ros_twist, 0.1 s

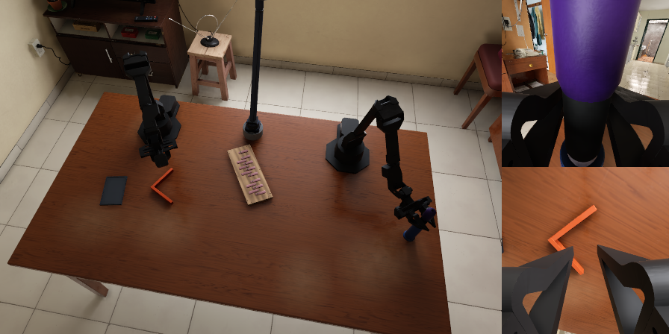R 336 -330 150, 1 0 -100, -50 87 0, 26. L 460 753 156, 81 58 0, 58 -81 0, 29. Camera 1114 200 1395, -54 -10 -83, -18 98 -1

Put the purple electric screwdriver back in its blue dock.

right_twist: {linear: {x: 0.000, y: 0.000, z: 0.000}, angular: {x: 0.00, y: 0.00, z: 0.00}}
right_gripper: {position: 0.026}
left_twist: {linear: {x: 0.000, y: 0.000, z: 0.000}, angular: {x: 0.00, y: 0.00, z: 0.00}}
left_gripper: {position: 0.019}
